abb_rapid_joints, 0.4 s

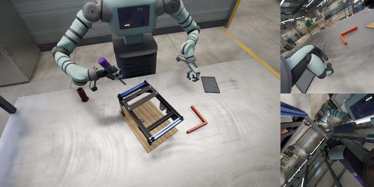R joints 33 55 -26 100 -43 57 -3, 503 -135 289, 70 71 1, -70 69 17, 0, tips 31 55 85, 16 29 61, 4 27 61. L joints -2 47 -16 129 27 -80 100, 415 300 69, 27 -19 -94, -85 -51 -14, 5, tips 14 -27 90, 15 -52 92, 6 -37 63. Torso joints 254. Base. Camera 993 -133 744, -63 10 -77, 20 98 -4
T_ROB_R: MoveAbsJ [32.5,54.6,-25.6,100.2,-43.3,57.1,-2.7], vmax, fine, tool0;
T_ROB_R: g_MoveTo 0.0;
T_ROB_R: Set_thumb [30.7,54.9,85.4];
T_ROB_R: Set_index [16.4,28.5,61.4];
T_ROB_R: Set_middle [4.3,27.3,61.0];
T_ROB_L: MoveAbsJ [-1.8,46.6,-16.5,128.7,26.6,-80.2,100.3], vmax, fine, tool0;
T_ROB_L: g_MoveTo 5.0;
T_ROB_L: Set_thumb [14.3,-26.7,90.4];
T_ROB_L: Set_index [14.8,-52.1,92.1];
T_ROB_L: Set_middle [5.6,-36.5,62.5];
Set_torso [254.0];
Set_base [0.0,0.0,0.0];

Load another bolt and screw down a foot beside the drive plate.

T_ROB_R: MoveAbsJ [42.6,61.1,-32.9,99.6,-51.9,56.7,2.2], vmax, fine, tool0;
T_ROB_R: Set_thumb [28.9,58.9,82.9];
T_ROB_R: Set_index [18.2,37.5,45.4];
T_ROB_R: Set_middle [5.3,39.3,47.0];
T_ROB_L: MoveAbsJ [-4.7,54.7,-11.5,118.6,29.3,-68.5,95.1], vmax, fine, tool0;
T_ROB_L: g_MoveTo 4.6;
T_ROB_L: Set_thumb [14.4,-26.8,90.4];
T_ROB_L: Set_index [14.8,-51.9,92.0];
T_ROB_L: Set_middle [5.6,-36.6,62.7];
